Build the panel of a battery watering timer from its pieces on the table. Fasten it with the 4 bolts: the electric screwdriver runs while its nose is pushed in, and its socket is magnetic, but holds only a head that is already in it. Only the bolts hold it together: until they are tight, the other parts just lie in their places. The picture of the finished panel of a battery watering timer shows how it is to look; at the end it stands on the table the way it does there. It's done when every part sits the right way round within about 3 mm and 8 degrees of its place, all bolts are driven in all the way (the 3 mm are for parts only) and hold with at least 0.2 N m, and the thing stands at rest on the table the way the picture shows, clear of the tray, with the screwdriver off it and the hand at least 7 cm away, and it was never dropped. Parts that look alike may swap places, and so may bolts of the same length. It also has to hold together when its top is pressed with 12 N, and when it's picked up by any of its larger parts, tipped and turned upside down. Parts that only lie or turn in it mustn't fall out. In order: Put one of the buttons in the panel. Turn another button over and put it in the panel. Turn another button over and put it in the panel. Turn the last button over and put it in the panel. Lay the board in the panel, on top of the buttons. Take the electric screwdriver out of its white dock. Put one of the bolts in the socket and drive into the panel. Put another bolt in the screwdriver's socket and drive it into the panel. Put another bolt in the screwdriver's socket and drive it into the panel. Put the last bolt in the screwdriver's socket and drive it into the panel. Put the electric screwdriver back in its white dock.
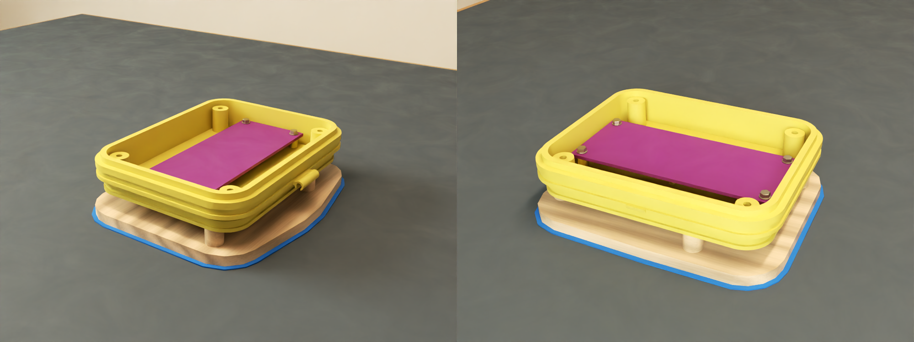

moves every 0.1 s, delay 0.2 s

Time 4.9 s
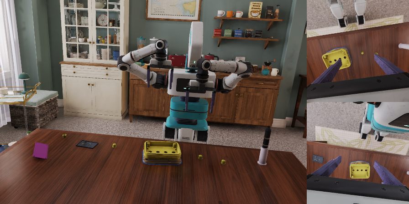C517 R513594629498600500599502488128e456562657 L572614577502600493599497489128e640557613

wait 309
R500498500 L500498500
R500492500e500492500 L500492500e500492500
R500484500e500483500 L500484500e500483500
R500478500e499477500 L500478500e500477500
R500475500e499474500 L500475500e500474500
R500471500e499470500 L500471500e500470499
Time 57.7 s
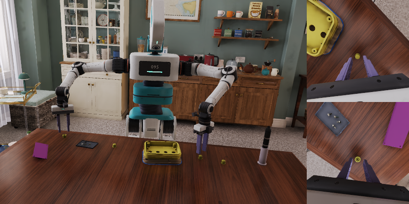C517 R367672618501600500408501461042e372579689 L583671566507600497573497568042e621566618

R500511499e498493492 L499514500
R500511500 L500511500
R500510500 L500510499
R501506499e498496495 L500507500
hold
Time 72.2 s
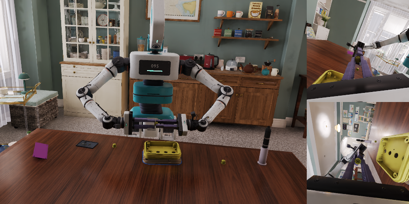C517 R511633578600498504502600502025e397611630 L513639581400504502500449586020e622599631

hold
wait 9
R497500500 L503500500
R488501499499500501500 L512500501
R483503498496500503500 L524500502499500499506
R491507498488499511500 L535503500497500495500
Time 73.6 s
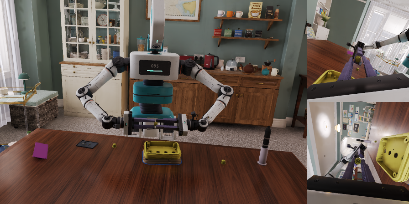C517 R510633578600498504501600502025e397611630 L514639581400504502500449586035e623599631

R501510497480497518500 L543508497494501490500
R507512496477495521500 L547514493489502481500
R509512495476494522500 L548517489485503475500e515467504
R508512495476492523500 L548518488485505472500
R507512495477490523500 L549518488485507471500
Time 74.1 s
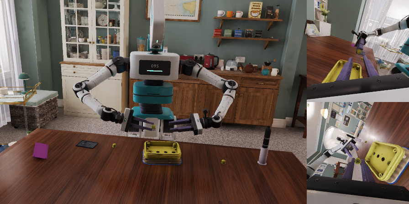C517 R509638577596527505475592471025e392603627 L536643578403526501491462592041e630591636

R508511494478488523500e516466469 L551518488486509471500
R507511494479486523500 L553517487487511472500
R506511495481484523500 L554515485488512472500
R505511496483482523500 L553514485489513471500
R505510495484481524500 L552514485490515471500
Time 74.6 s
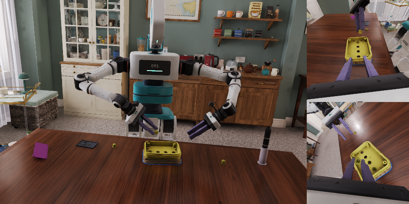C517 R514645576574567504454555430025e399586611 L566652570430571501496495600041e634576637

R505510494485480524500 L552515486492516472500
R505509494487479523500 L553515487494516472500e491487484
R505508494490478523500 L553515488496517472500
R505509495492477524500 L550516488497517473500
R504512496494478522500 L543519490499515477500
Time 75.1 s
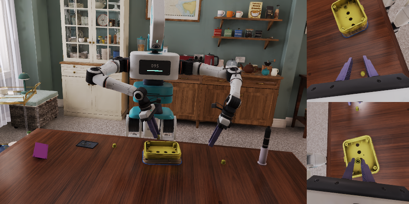C517 R517651574535594503472514405025e420573596 L597657560475597500525506597041e632568631

R504518496496483518500 L530524493500511484500
R503522496497488512500 L516526497500506491500
R501521498499493506500 L506524500500503496500
R500515500 L501517500500501498500
R500508501 L499509500
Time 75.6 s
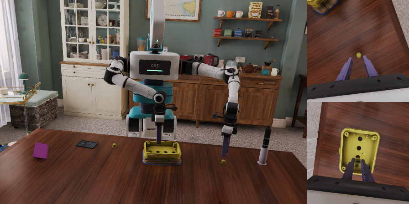C517 R518661571501600502502502400025e448571592 L614668555506600500545498589041e626569623

R500502500499500500500
hold
hold
hold
hold
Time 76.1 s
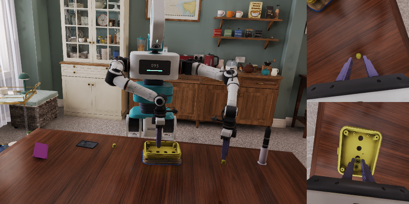C517 R518664572500600501503501400025e449573592 L614671555507600500545497589041e624571622

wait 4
R500503501 L500502501
R499510502 L500509502
R498515502 L500515503
R499515501 L501515502
R499512500 L501513501
R500510500 L500511500
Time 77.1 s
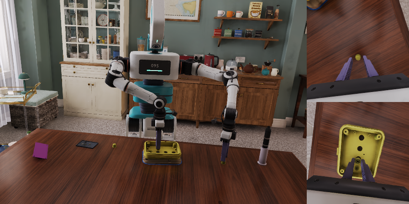C517 R517669572500600502503502400025e450575592 L614676556507600500545497589041e624573622

R500509500 L500509500500500500474
R500510501
R499509502501500500514
R499505502501500500505
hold
